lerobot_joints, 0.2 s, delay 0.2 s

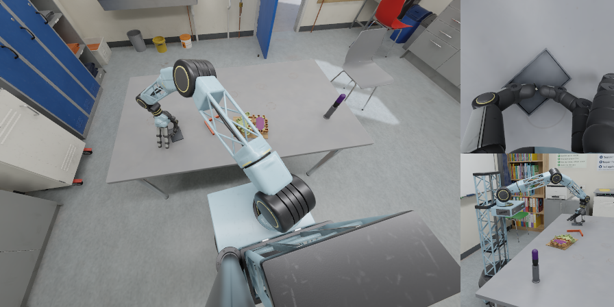R joints -19 68 25 66 -30 69 -96, 717 387 8, -21 -23 -95, -81 58 4, 6, tips 0 -16 158, 30 122 159, 0 13 160, -30 125 156. Torso joints 502. Base. Camera 3 186 875, 47 -13 -88, -26 -96 0
{"j1.pos": -19.2, "j2.pos": 68.4, "j3.pos": 24.9, "j4.pos": 66.1, "j5.pos": -29.5, "j6.pos": 69.4, "j7.pos": -96.4, "grip.pos": 4, "thumb_x.pos": 0.0, "thumb_y.pos": -15.6, "thumb_z.pos": 157.7, "index_x.pos": 30.3, "index_y.pos": 122.2, "index_z.pos": 159.2, "middle_x.pos": 0.0, "middle_y.pos": 13.4, "middle_z.pos": 159.8, "ring_x.pos": -30.3, "ring_y.pos": 125.1, "ring_z.pos": 156.4, "t1.pos": 501.8, "forward.pos": 0.0, "left.pos": 0.0, "turn_left.pos": 0.0}

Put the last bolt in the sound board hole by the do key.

{"j1.pos": -19.2, "j2.pos": 68.4, "j3.pos": 24.9, "j4.pos": 66.1, "j5.pos": -29.5, "j6.pos": 69.4, "j7.pos": -96.4, "grip.pos": 0, "thumb_x.pos": 0.0, "thumb_y.pos": -10.3, "thumb_z.pos": 157.6, "index_x.pos": 30.3, "index_y.pos": 125.2, "index_z.pos": 157.3, "middle_x.pos": 0.0, "middle_y.pos": 7.7, "middle_z.pos": 159.9, "ring_x.pos": -30.3, "ring_y.pos": 125.2, "ring_z.pos": 156.3, "t1.pos": 501.8, "forward.pos": 0.0, "left.pos": 0.0, "turn_left.pos": 0.0}
